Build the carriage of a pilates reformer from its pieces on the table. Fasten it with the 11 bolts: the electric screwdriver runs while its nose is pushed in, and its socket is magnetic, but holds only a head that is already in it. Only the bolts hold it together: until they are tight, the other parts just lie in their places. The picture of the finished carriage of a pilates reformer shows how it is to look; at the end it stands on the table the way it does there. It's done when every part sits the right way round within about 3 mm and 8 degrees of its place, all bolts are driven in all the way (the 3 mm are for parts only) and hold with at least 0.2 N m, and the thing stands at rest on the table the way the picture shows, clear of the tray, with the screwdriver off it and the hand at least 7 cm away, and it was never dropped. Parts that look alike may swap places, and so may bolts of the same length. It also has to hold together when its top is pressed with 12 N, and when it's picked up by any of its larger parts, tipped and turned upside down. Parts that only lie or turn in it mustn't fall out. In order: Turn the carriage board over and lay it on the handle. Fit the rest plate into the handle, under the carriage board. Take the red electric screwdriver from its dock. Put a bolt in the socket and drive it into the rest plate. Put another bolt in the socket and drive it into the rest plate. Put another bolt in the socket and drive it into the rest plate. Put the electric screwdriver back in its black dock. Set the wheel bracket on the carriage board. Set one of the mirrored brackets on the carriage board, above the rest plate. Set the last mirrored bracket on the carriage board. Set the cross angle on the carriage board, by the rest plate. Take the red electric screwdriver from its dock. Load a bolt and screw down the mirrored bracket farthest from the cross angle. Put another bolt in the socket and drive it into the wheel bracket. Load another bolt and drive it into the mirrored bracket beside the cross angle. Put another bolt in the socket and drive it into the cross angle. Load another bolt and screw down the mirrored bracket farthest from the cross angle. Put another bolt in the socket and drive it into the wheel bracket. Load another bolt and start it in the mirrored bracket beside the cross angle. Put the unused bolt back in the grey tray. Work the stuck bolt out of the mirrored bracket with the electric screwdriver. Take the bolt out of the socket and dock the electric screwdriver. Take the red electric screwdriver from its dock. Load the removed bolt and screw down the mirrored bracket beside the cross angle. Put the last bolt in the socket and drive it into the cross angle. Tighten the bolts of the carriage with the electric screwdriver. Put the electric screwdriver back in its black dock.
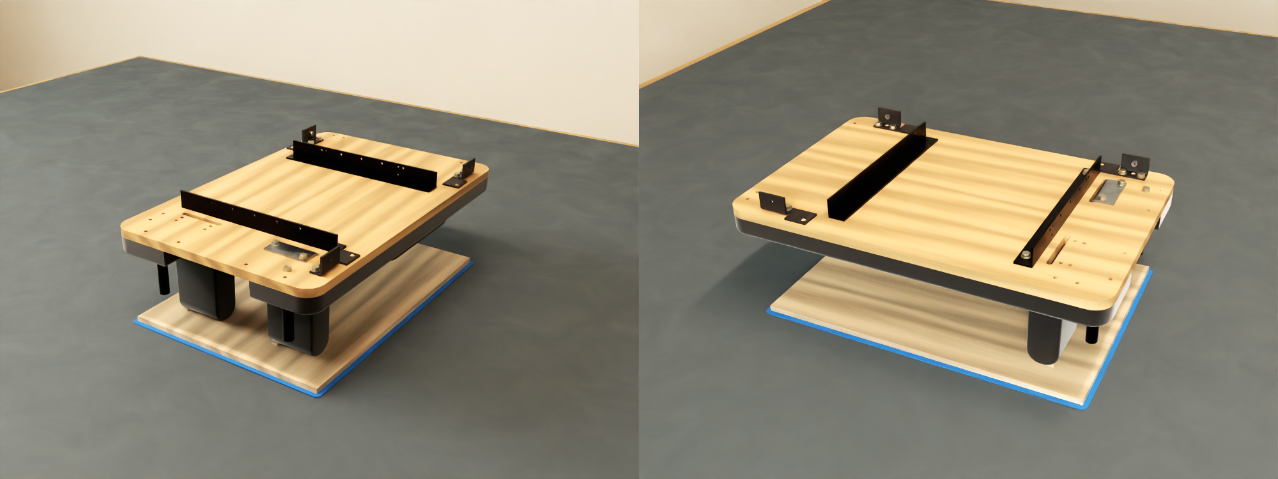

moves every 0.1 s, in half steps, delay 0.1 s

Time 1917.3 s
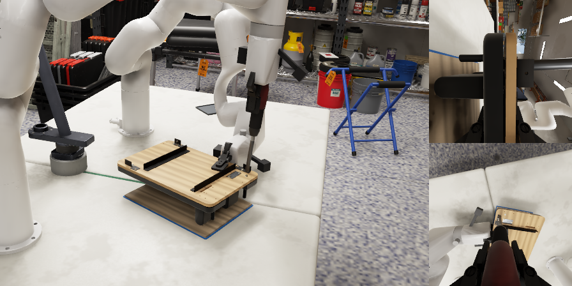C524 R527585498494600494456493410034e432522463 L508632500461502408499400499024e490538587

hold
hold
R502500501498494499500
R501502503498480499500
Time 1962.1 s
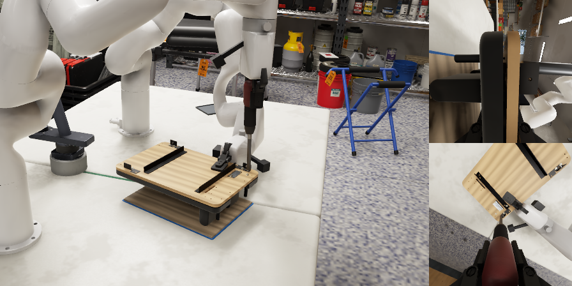C524 R526583501502600493475507597033e438525444 L508632500462502408499400499024e490538587

hold
hold
hold
hold
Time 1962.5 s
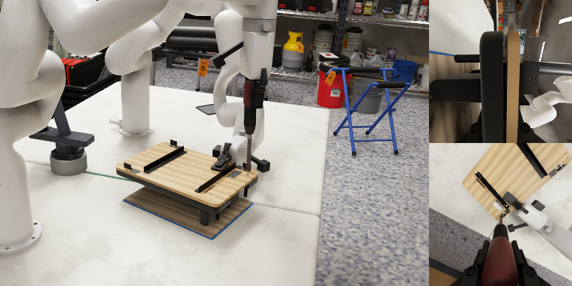C524 R527583501501600494475506597033e438525444 L508632500462501408499400499025e490538587

hold
hold
hold
hold
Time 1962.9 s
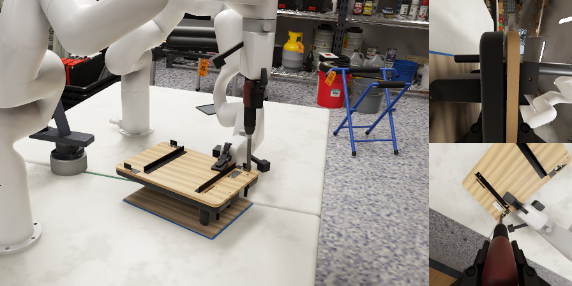C524 R526583501501600494475507597033e438525444 L508632500462501408500400499024e490538587

hold
hold
hold
hold
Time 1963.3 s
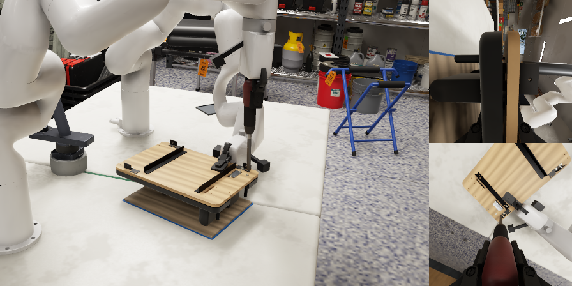C524 R526583501501600493475507597033e439526444 L508632500462501408500400499024e490538587

hold
hold
hold
hold
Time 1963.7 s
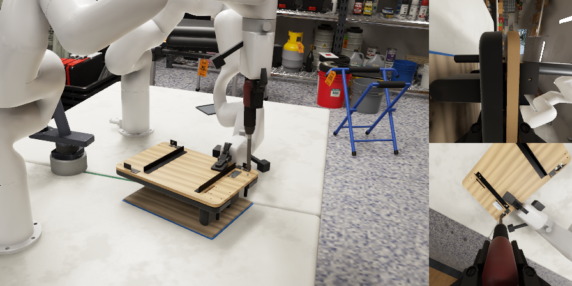C524 R527583501502600494475507597033e438525444 L508632500461501408499400499024e490538587

R497506498
R499504497
hold
hold
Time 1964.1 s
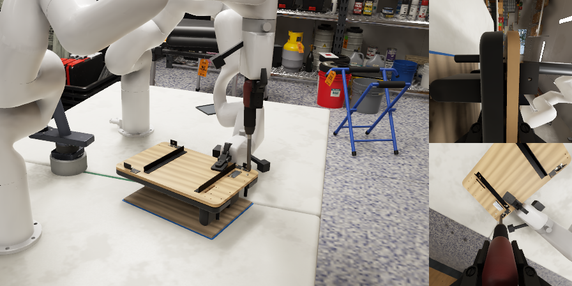C524 R527583501501600494475506597033e439526444 L508632500462501408500400499024e490538587

R498504499
R498502499
hold
hold
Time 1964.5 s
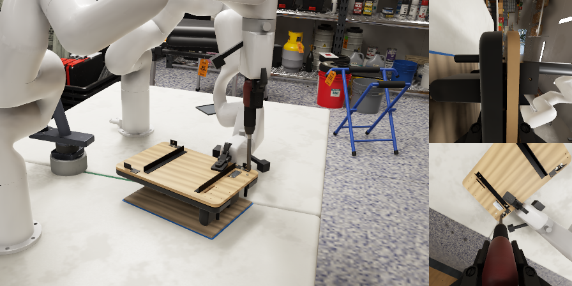C524 R526582501501600494475506597033e438525444 L508632500461502408499400498024e490538587

hold
hold
hold
hold
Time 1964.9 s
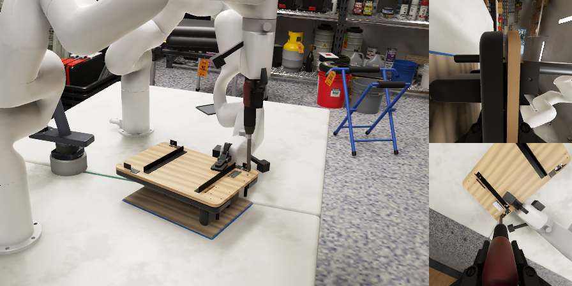C524 R526583501502600493475507597033e438525444 L508632500461501408499400499025e490538587

hold
hold
hold
R498506499
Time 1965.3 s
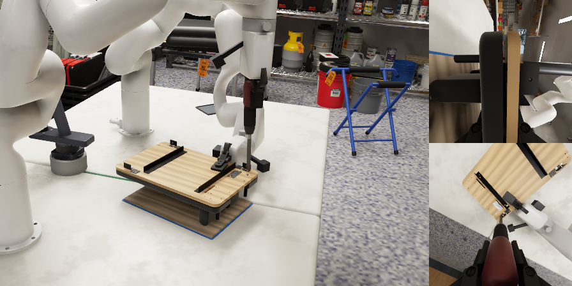C524 R526583501501600494475506597033e438525444 L508632500461501408499400499025e490538587

R499502497
R499504497
hold
hold
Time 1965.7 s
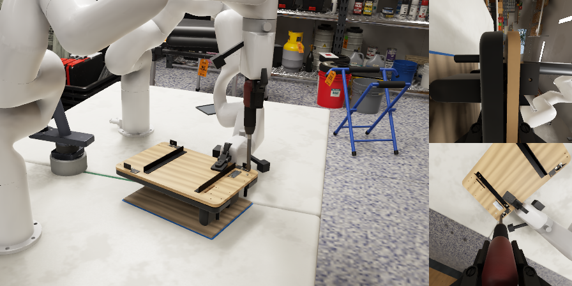C524 R527583501501600494475506597033e438525444 L508632500461501408500400499025e490538587

hold
R498506496496500502515
R499504497497500501507
hold
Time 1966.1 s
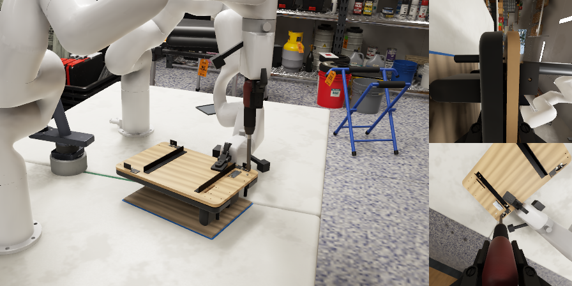C524 R526583501502600494475507597036e438525444 L508632500461501408500400499025e490538587

hold
R498496503497500501500
R497500501503532495500
R497506498509578489500
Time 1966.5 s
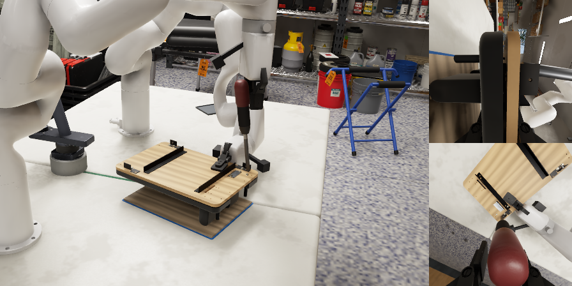C524 R526583501502600493483507598041e437525444 L508632500461501408499400499024e490538587

R497506498510606487500e466478504
R494508499508614491500
R497504498506614494500
R499502502506612494500
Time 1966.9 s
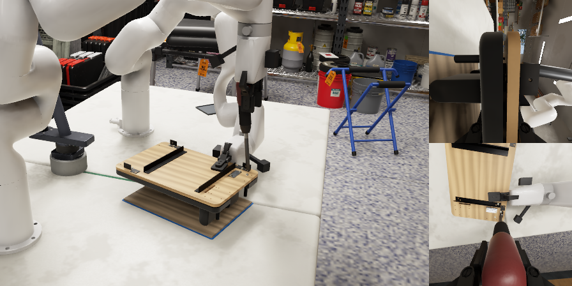C524 R526585500505600496560500580041e431521446 L508632500461501408500400499024e490538587

R500500500506614494500
R498498499505614496500
R497498501505614496500
R499500502506612494500
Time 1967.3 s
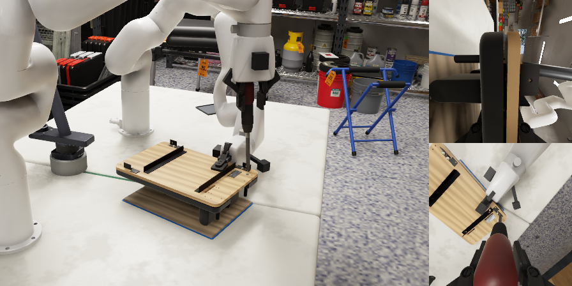C524 R525585499504600495600496508041e429519450 L508632500461501408500400499024e490538587

R500500500506612494500
R501500498505614496500
R500500500505616496500
R499498502506614494500
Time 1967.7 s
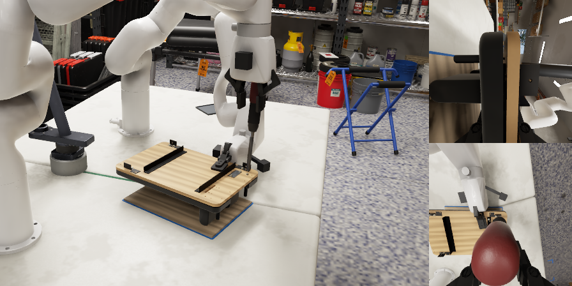C524 R524585499504600495566494425041e428519453 L508632500461501408500400499024e490538587

R500500500506616494500
R500500500505614496500
R500500500505614496500
R500500500504612493500
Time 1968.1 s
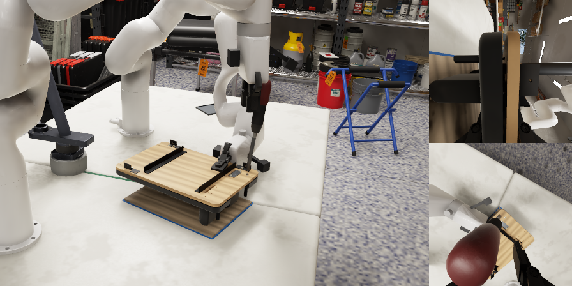C524 R524584500504600496487496401041e427518455 L508632500461502408499400499025e490538587

R500500500504614493500
R500500500505612496500
R501500498506614497500e505502499
R502500497506612497460
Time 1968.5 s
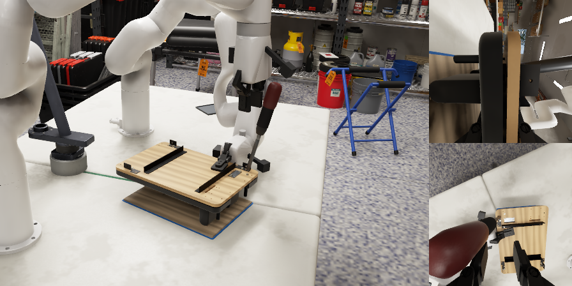C524 R524584500504600496424500435041e426518456 L508632500461501408499400499024e490538587

R502500497504580500500
R502498497502534501500
hold
R499502502
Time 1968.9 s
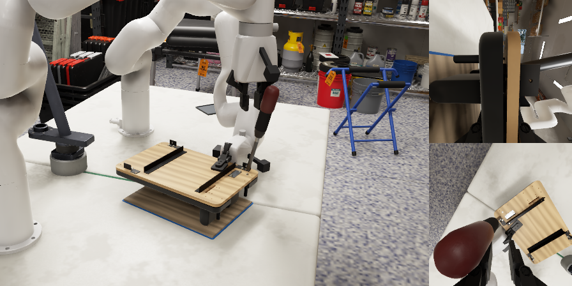C524 R524584500503600497406501466017e427518456 L508632500461501408500400499025e490538587

hold
hold
hold
hold
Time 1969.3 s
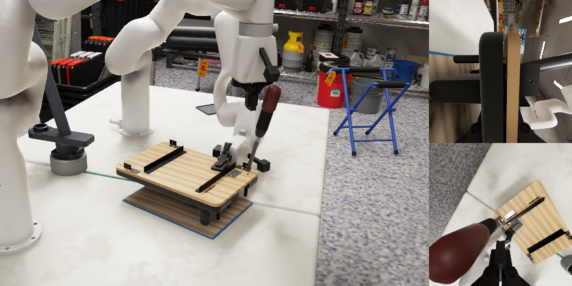C524 R524585500502600497406501465000e427518456 L508632500461501408500400499024e490538587

hold
hold
R497500498502488497500
R491500492503470495500
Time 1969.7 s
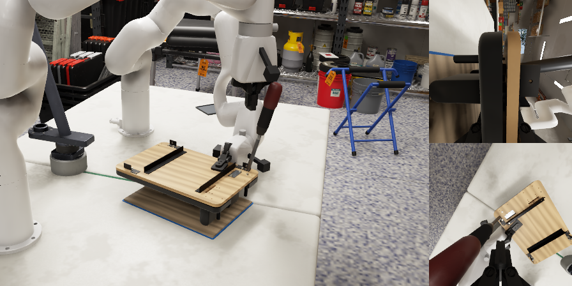C524 R524584500504600498409503460000e426518456 L508632500461501408500400499024e490538587

R490500490504458493500
R490500490504456493500
R491500488504456493500
R493500484506456494500
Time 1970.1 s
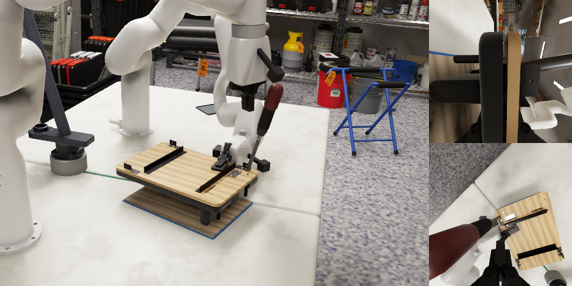C524 R521584497509600502426508433000e419515455 L508632500461501408500400499025e490538587

R494502483506456494500
R496502484507456495500
R500500488506456497500
R503502486504456498500
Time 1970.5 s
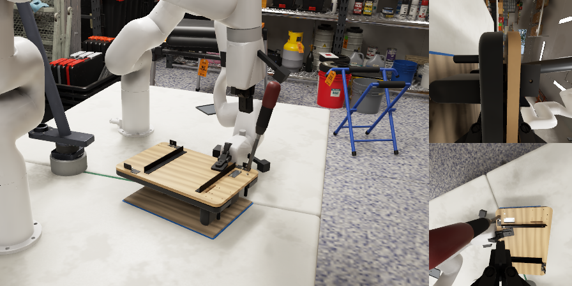C524 R521585494510599509449513415000e414514454 L508632500461501408499400499025e490538587

R506500490501458498500
R507500492500456500500
R509498492500456500500
R509500496502456501500
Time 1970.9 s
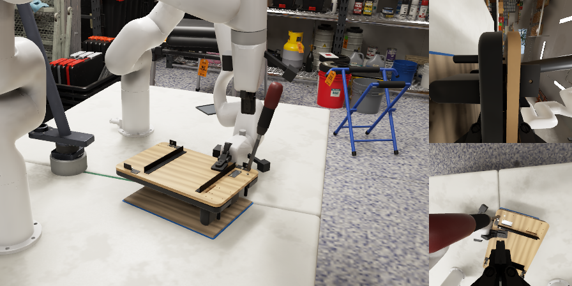C524 R522585492507599513478514403000e416514453 L508632500461501408500400499024e490538587

R509498496500456500500
R509500496500458500500
R510500499500456500500
R510502499500458500500
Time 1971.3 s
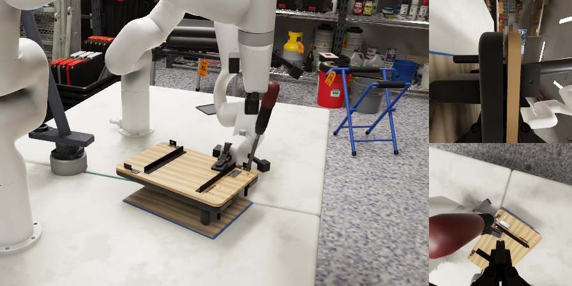C524 R525584491503599514510514402000e421516452 L508632500461502408500400499025e490538587

R509502500499458502500
R510500499500456500500
R508500498500468500500
hold
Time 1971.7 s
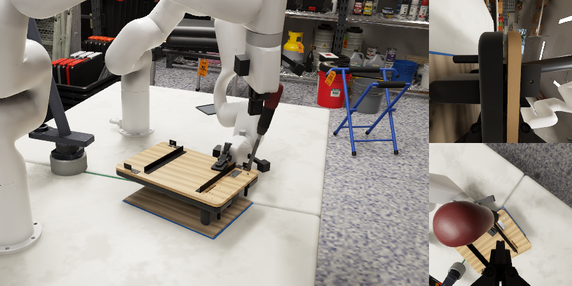C524 R527585490498599514538514409000e426518450 L508632500461501408499400499025e490538587

hold
R499500502
hold
hold
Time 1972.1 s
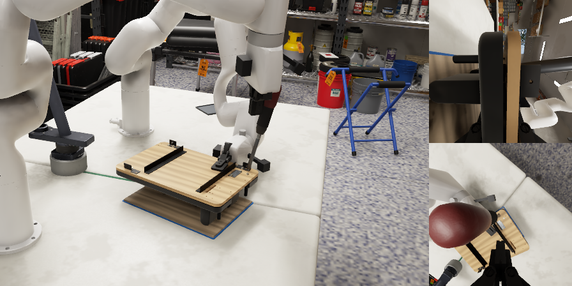C524 R527585491498599514539514409000e426518450 L508632500461502408499400499024e490538587

hold
hold
hold
hold
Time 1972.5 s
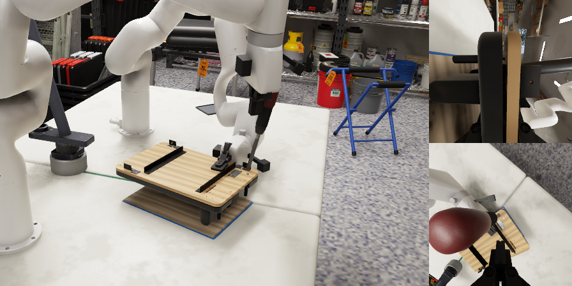C524 R527585491498599514538514409000e426518450 L508632500461501408500400499024e490538587

hold
hold
hold
hold
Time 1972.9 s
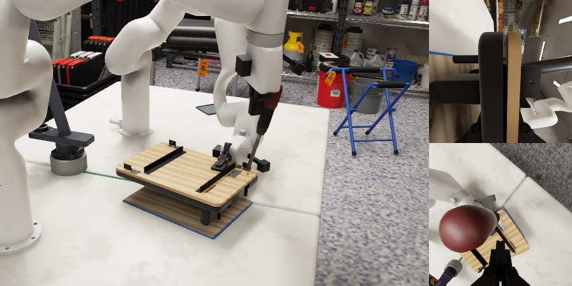C524 R527585491498599514538514409000e426518450 L508632500461501408500400499024e490538587

hold
hold
hold
hold
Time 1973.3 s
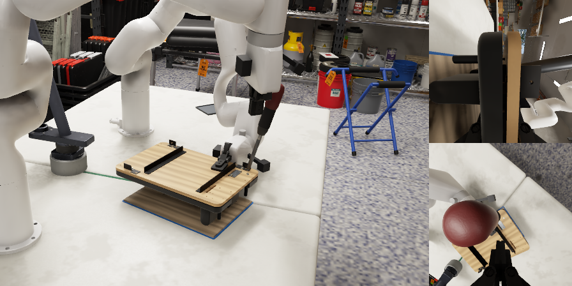C524 R527585491498599514538514409000e426518450 L508632500461501408499400499025e490538587

hold
hold
hold
hold
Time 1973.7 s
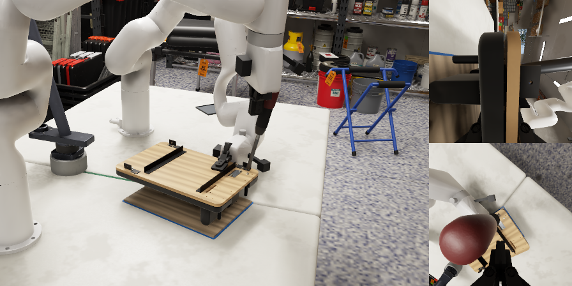C524 R527585491498599514538514409000e426518450 L508632500461501408500400499025e490538587

hold
hold
hold
hold
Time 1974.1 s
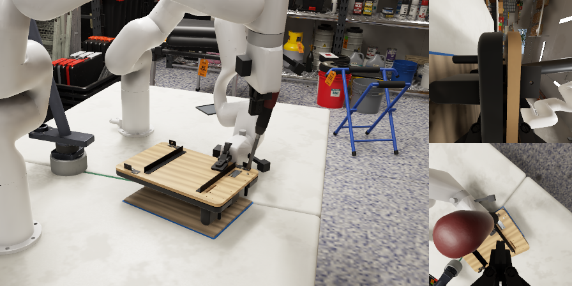C524 R527585491498599514538514409000e426518450 L508632500461502408499400499024e490538587

hold
hold
hold
hold
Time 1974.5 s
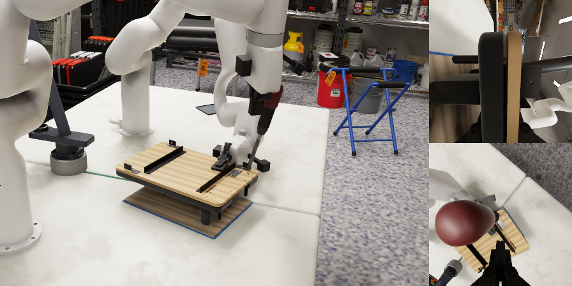C524 R527585491498599514538514409000e426518450 L508632500461501408500400499024e490538587

hold
hold
hold
hold
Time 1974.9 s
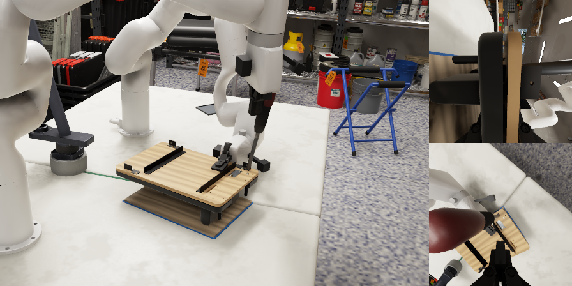C524 R527585491498599514538514409000e426518450 L508632500461501408499400499024e490538587

hold
hold
hold
hold
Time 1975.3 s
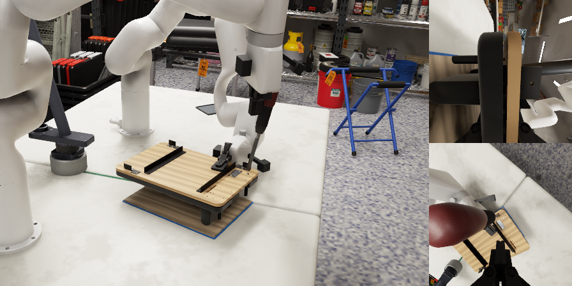C524 R527585491498599514538514409000e426518450 L508632500461501408499400499024e490538587

hold
hold
hold
hold
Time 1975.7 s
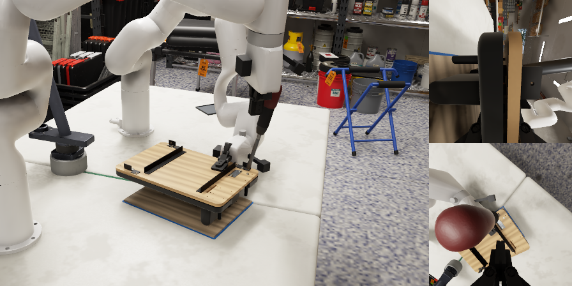C524 R527585491498599514538514409000e426518450 L508632500461501408499400499024e490538587

hold
hold
hold
hold
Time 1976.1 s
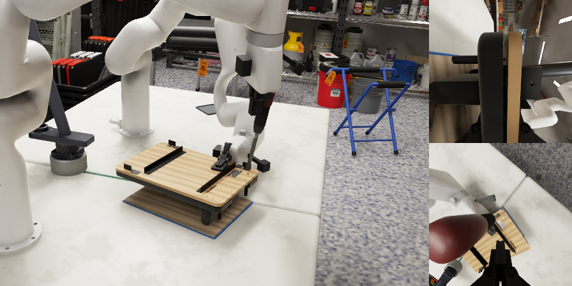C524 R527585491498599514538514409000e426518450 L508632500461501408499400499024e490538587

hold
hold
hold
hold
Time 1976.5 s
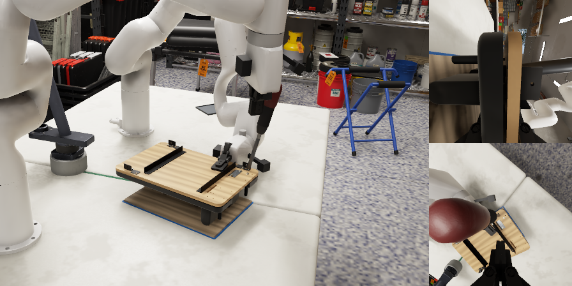C524 R527585491498599514538514409000e426518450 L508632500461501408499400499025e490538587

hold
hold
hold
hold
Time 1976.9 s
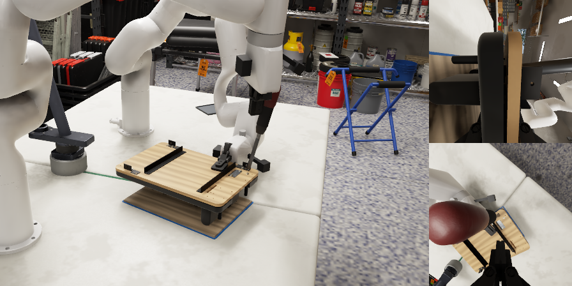C524 R527585491498599514538514409000e426518450 L508632500461501408499400499025e490538587

hold
hold
hold
hold
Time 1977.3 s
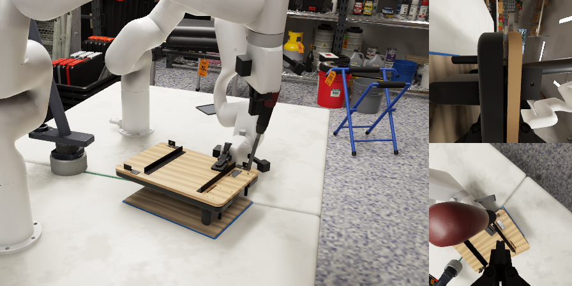C524 R527585491498599514538514409000e426518450 L508632500461501408499400499025e490538587

hold
hold
hold
hold
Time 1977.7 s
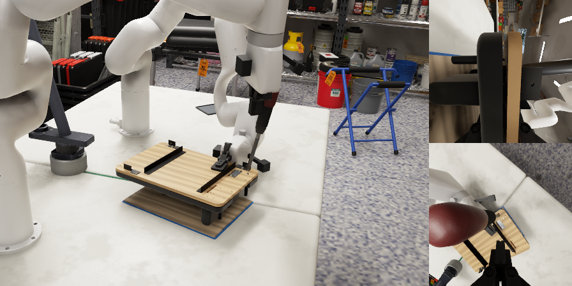C524 R527585491498599514538514409000e426518450 L508632500461502408499400499024e490538587

hold
hold
hold
hold
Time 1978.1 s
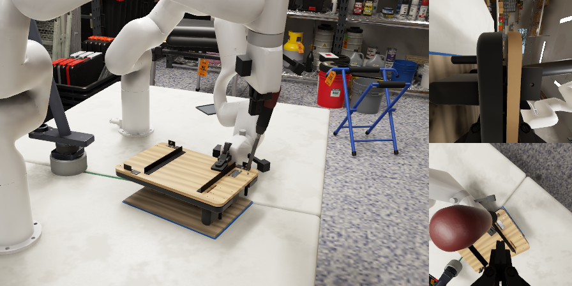C524 R527585491498599514538514409000e426518450 L508632500461502408499400498025e490538587

hold
hold
hold
hold
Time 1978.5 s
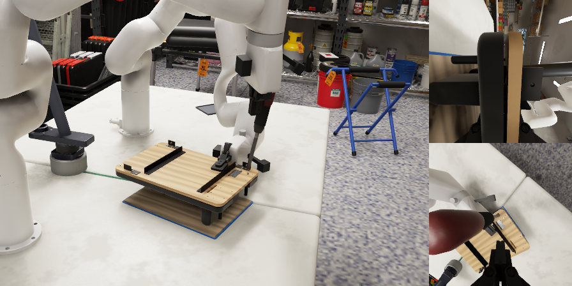C524 R527585491498599514538514409000e426518450 L508632500461501408500400499025e490538587

hold
hold
hold
hold
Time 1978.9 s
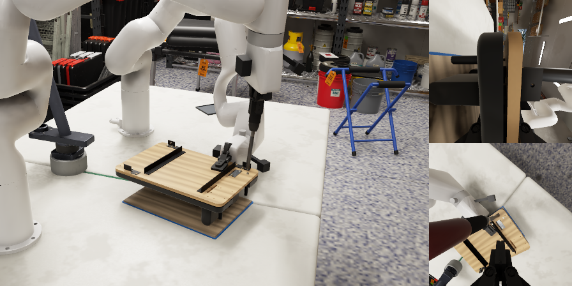C524 R527585491498599514538514409000e426518450 L508632500461502408500400498025e490538587

hold
hold
hold
hold
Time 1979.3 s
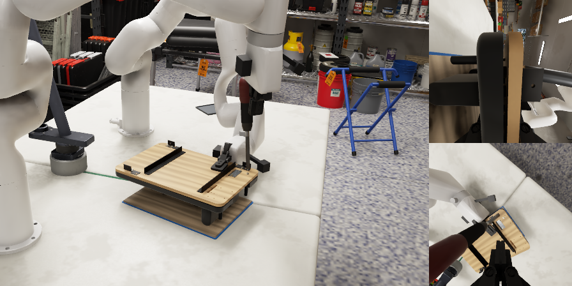C524 R527585491498599514538514409000e426518450 L508632500461501408499400499025e490538587

hold
hold
hold
hold
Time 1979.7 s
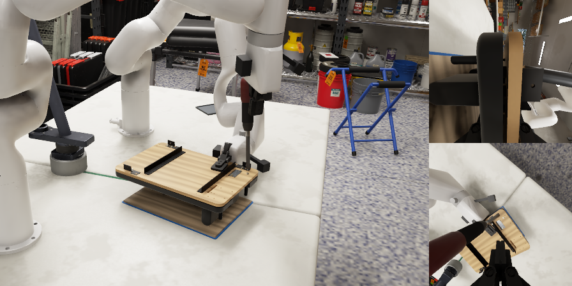C524 R527585491498599514538514409000e426518450 L508632500461501408500400499024e490538587

hold
hold
hold
hold
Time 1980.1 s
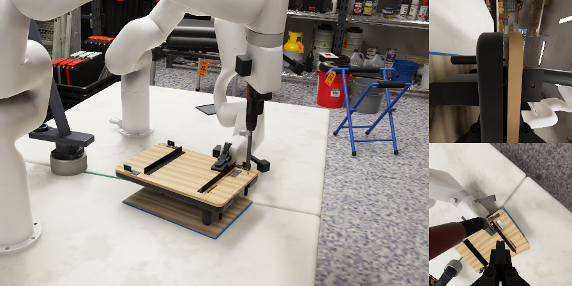C524 R527585491498599514538514409000e426518450 L508632500461501408500400499025e490538587

hold
hold
hold
hold
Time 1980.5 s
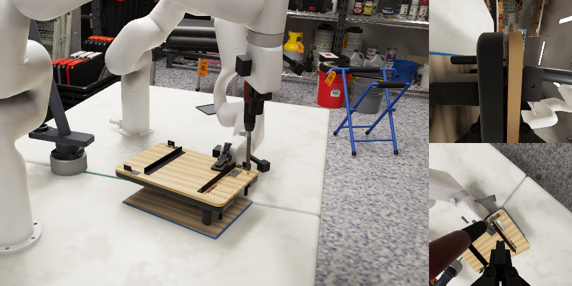C524 R527585491498599514538514409000e426518450 L508632500461501408500400499024e490538587

hold
hold
hold
hold
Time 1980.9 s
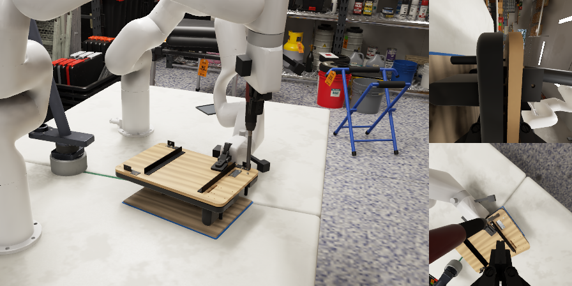C524 R527585491498599514538514409000e426518450 L508632500462501408500400499024e490538587

hold
hold
hold
hold
